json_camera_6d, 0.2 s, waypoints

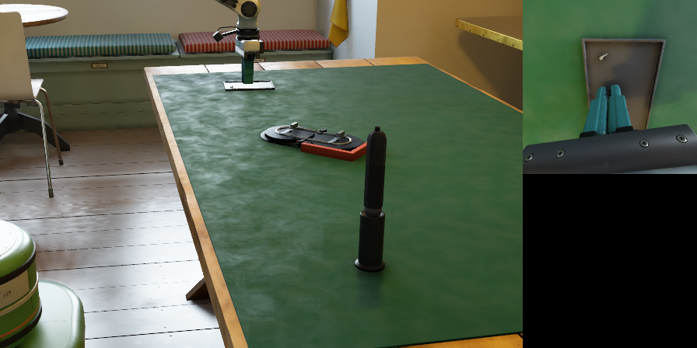R -42 -284 2406, -1 94 34, -29 -33 90, 6. Base. Camera 578, 0 -94 -34
{"arm": {"position": [-0.042, -0.284, 2.406], "rotation": [-0.956, 0.095, -0.277, -0.293, -0.329, 0.898], "gripper": 0.006}, "base": [0.000, 0.000, 0.000]}

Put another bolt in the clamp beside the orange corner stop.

{"arm": {"position": [-0.050, -0.295, 2.385], "rotation": [-0.930, 0.120, -0.348, -0.368, -0.320, 0.873], "gripper": 0.006}, "base": [0.000, 0.000, 0.000]}
